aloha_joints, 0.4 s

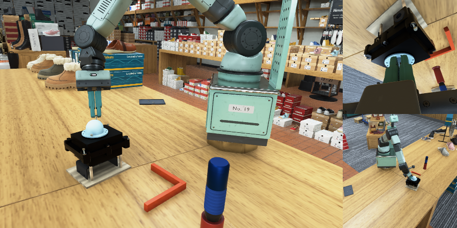R joints -19 47 6 99 36 43 56, 414 264 160, -23 41 -88, -87 -49 0, 6. Camera 81 870 389, 17 -93 -32, -98 -19 4
[-0.339, 0.819, 0.102, 1.723, 0.622, 0.750, 0.977, 0.06]

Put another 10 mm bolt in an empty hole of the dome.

[-0.332, 0.838, 0.112, 1.727, 0.633, 0.727, 0.958, 0.04]
